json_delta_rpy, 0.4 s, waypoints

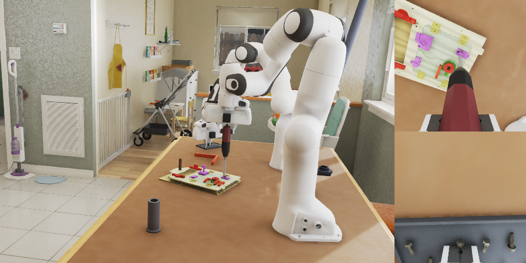R 493 -636 15, 0 0 -100, -70 -71 0, 2. L 334 -4 240, 0 0 -100, -100 0 0, 34. Camera 208 1623 590, 15 -96 -22, -99 -16 4

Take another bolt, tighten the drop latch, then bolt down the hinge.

{"right": {"position": {"x": -0.1, "y": 0.0, "z": 5.5}, "rotation": {"roll": 0.2, "pitch": 0.2, "yaw": -0.1}, "grip": 0.00}, "left": {"position": {"x": 0.0, "y": -0.1, "z": 1.2}, "rotation": {"roll": 0.4, "pitch": -0.1, "yaw": 0.0}, "grip": 0.00}}
